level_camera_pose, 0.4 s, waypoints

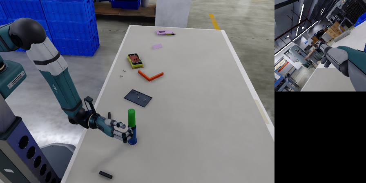R -25 579 471, 96 0 28, 28 0 -96, 0, tips 64 96 80, 23 80 105, 5 84 111. Base. Camera 1551, 0 66 75, 100 0 0
R494645368596500528528500404000t500500500i500500500m500500500 B500500500

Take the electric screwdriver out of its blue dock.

R502649381593500536536500407000
